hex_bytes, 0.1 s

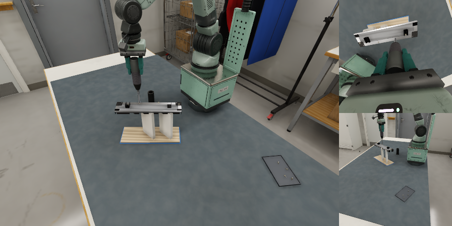R -140 362 702, 0 100 0, -100 0 -1, 37. Camera 1482, 0 65 76, 100 0 0

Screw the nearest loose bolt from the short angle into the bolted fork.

800800808800800800FE3
